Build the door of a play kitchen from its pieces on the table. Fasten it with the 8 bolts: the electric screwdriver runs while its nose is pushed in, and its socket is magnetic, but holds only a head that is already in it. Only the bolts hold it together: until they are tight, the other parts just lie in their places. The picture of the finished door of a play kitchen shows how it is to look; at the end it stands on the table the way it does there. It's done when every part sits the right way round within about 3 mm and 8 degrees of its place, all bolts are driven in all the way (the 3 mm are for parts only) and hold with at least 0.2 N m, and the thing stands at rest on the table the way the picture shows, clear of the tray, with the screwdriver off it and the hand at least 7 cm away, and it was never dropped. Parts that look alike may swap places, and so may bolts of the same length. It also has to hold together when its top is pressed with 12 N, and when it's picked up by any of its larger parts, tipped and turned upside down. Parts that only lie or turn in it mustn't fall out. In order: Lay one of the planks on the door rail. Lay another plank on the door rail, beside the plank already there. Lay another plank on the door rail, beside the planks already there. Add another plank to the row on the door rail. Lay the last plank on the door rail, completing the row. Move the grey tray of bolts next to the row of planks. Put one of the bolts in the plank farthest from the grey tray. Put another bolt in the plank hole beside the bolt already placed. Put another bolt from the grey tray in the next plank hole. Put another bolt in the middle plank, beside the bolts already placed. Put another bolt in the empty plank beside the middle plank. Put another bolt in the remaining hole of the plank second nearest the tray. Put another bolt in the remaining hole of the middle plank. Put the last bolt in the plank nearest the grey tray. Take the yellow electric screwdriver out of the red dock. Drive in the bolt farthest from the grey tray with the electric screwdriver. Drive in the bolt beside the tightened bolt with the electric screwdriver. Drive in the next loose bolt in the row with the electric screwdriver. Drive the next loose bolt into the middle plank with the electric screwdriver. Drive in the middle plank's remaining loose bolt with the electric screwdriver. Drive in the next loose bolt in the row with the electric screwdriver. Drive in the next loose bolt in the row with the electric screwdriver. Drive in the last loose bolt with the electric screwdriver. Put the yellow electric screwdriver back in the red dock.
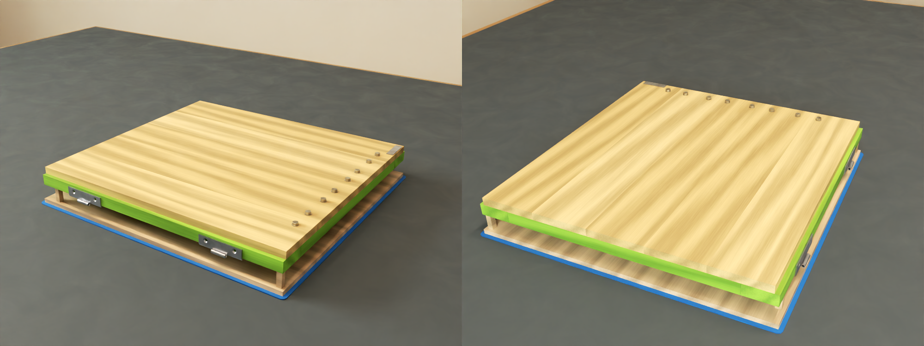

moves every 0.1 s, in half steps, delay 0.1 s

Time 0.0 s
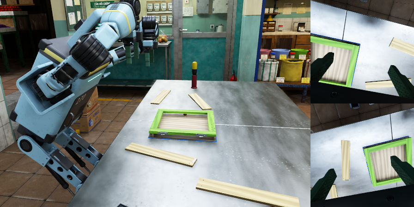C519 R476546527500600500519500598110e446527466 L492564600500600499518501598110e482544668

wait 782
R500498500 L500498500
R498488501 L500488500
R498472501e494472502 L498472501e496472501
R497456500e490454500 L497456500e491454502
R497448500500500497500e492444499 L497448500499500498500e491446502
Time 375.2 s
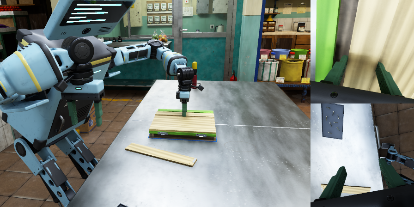C519 R448573424500600500401500517065e385543387 L537627567499600493483493402057e499548634

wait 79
L500502500500502500514
L500502500500502500509
L500500500500500500500
hold
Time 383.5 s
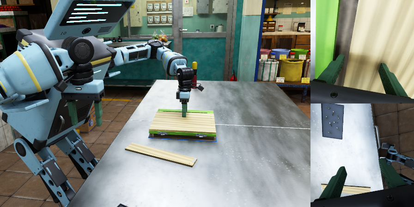C519 R448573424500600500401500517065e385543387 L537627567499600493482493402066e499548633

L500500500
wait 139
L500498500
L500492500
L500482500
L499472498500502500503
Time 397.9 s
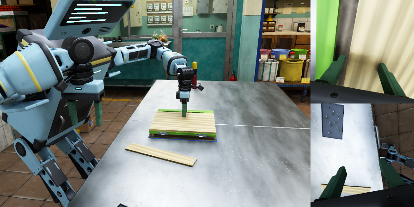C519 R448573424500600500401500517065e385543387 L537626567499600493483493402066e499548634

L497460492500510500500
L492452483500520497505
L487452470500534497500
L481458459500548497500e513476478
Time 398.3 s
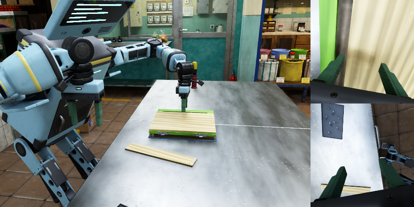C519 R448573424500600500401500517065e385543387 L536618566500600493475493403071e499546634

Re502504499 L478464451500560497500
L476470445502566496503
L477476442502568496500
L476480445499568496500
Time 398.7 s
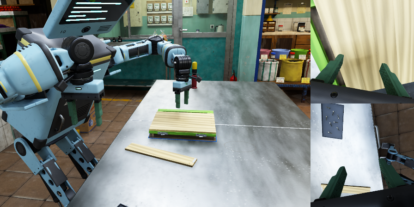C519 R448574424500600500401500517065e386544387 L532609555500600494437495423074e502541628

L476480445499566496500
L475482444502568496504e519480453
L474484442502568496500
L475486444500566497500
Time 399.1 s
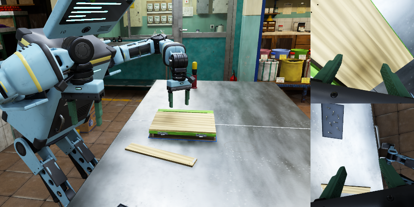C519 R448573424500600500401500517065e386544387 L527605543500600495407498465078e507538619

L475488444500568497500
L476494445500568497500e515490446
Re497496500 L477496442500568497500
L477496442500568497505e513496445
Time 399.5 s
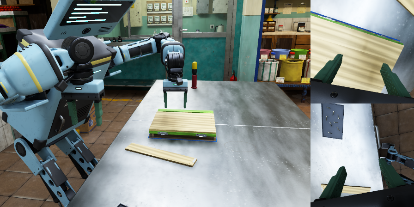C519 R448574424500600500401500517065e386545387 L521603530500600496401500515078e511536608

L477498442500566497500
L475508446502568499500
L477502442500568497500
L475508441502566499500
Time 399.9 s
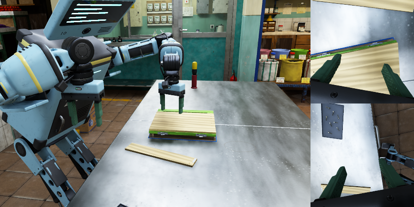C519 R448573424500600500401500517065e386544387 L516603518500600497422502563083e514536595

L475510441502568499500e503502438
Re497494500 L475512444500568497500
L475512444500568497503e501510442
L477512442500568500500
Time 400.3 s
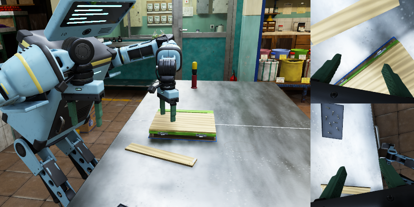C519 R448574424500600500401500517065e386544387 L511605505500600499463501593083e515536581

L475524446501568502494
L477520442500568497500
L477524447500562497500
L481522454500554500500
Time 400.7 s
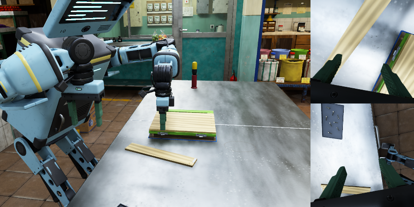C519 R448574424500600500401500517065e385543387 L506609492500600500515500599080e514541568

L486518468500542500500
L492514479500528500500
L494508489500514500500
hold
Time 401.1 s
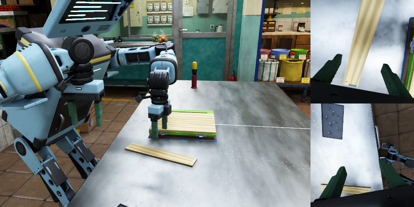C519 R448573424500600500401500517065e385543387 L503613485500600500545500589080e512544560

hold
L500500500
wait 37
L500500500500500500496
L500508500
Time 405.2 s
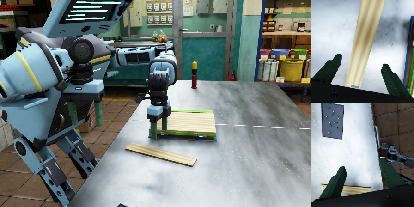C519 R448573424500600500401500517065e385543387 L502613484500600500547500588080e512545559

L500518500500500500494
L498534501
L497548500500500500497
L496560498
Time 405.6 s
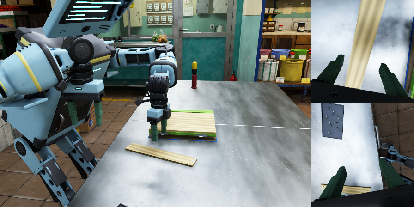C519 R448573424500600500401500517065e385543387 L502617484500600500547500588071e512547559

L498566497
L499560498499498498500
L500546500
L500530500
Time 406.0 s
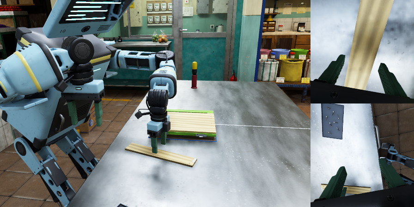C519 R448574424500600500401500517065e385543387 L502631484500600500547500588068e512555557

L500520500
L500510500
L500506500
L500504500
